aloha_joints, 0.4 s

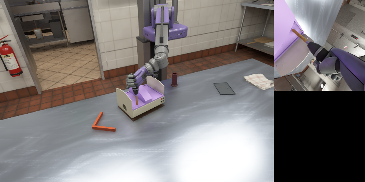R joints 28 81 264 -73 -56 -7, 689 -554 221, -52 -83 -22, 85 -46 -25, 0, tips 36 65 101, 19 31 76, 5 29 74, -8 26 68, -19 29 64. Torso joints 682. Base. Camera 1529 -763 711, -80 26 -53, 35 93 -6
[0.484, 1.417, 0.264, -1.267, -0.974, -0.115, 0.00, 0.036, 0.065, 0.101, 0.019, 0.031, 0.076, 0.005, 0.029, 0.074, -0.008, 0.026, 0.068, -0.019, 0.029, 0.064, 0.682, 0.000, 0.000, 0.000]

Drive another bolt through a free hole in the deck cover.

[0.483, 1.436, 0.262, -1.262, -0.983, -0.136, 0.00, 0.034, 0.073, 0.096, 0.019, 0.030, 0.054, 0.006, 0.029, 0.072, -0.009, 0.028, 0.053, -0.015, 0.030, 0.063, 0.682, 0.000, 0.000, 0.000]
